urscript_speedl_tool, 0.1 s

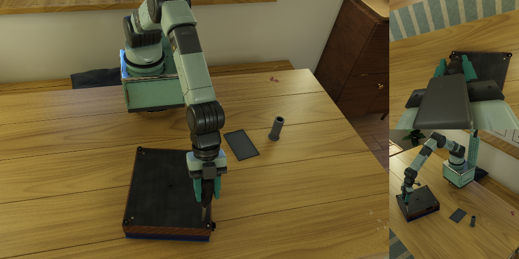R 67 715 434, 8 93 -36, -98 2 -17, 38. Camera 973, 3 73 68, 100 -5 0

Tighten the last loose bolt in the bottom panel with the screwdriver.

speedl(in_tool([-0.006, 0.000, 0.014, 0.00, 0.00, 0.00]), a=5)
rq_move(255)
